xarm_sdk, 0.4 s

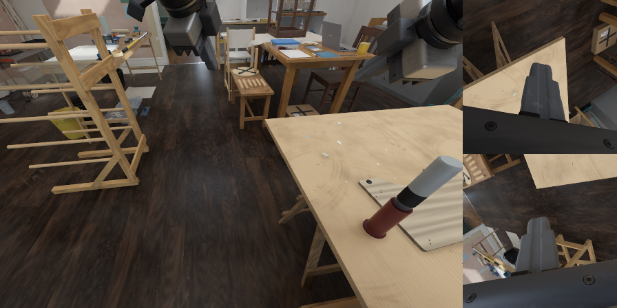R 502 -226 311, 69 10 -71, -71 -2 -70, 0. L 547 79 313, 49 -20 -85, 82 -21 53, 0. Base. Head 4 42. Camera 124 6 427, 74 5 -67, 7 -100 0
right.set_servo_cartesian([502.2, -226.1, 310.9, -135.6, 3.2, -84.9])
right.set_gripper_position(0)
left.set_servo_cartesian([547.3, 79.0, 312.9, 147.9, 3.5, 73.6])
left.set_gripper_position(0)
base.move(0.0, 0.0, 0.0)
head.move(4.0, 42.0)

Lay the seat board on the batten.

right.set_servo_cartesian([500.3, -228.2, 310.9, -135.6, 3.2, -85.3])
left.set_servo_cartesian([547.4, 76.4, 313.2, 147.7, 4.0, 73.3])
base.move(0.0, 0.0, -14.8)
head.move(3.8, 42.0)
